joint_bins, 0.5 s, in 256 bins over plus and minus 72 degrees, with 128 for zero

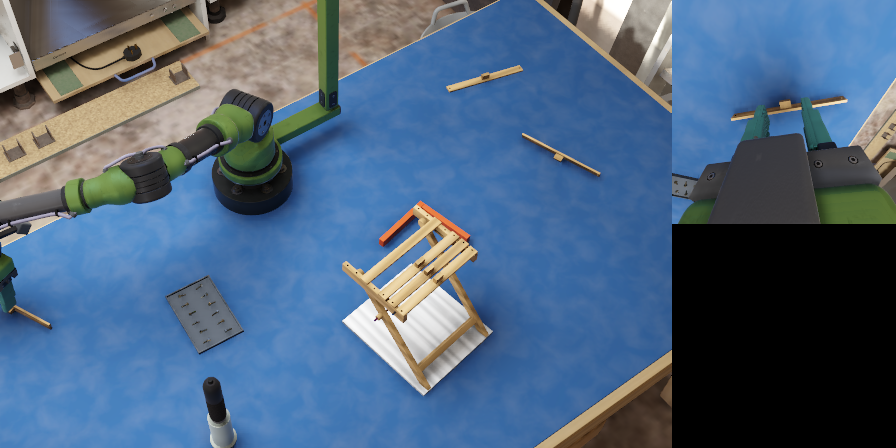R joints 60 66 -64 68 37 88 -83, 6 -564 65, 6 -10 -99, -90 -44 -1, 44. Camera 1139 -574 1605, -48 33 -81, 57 82 0

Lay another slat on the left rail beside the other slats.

127 130 127 129 131 127 127 119
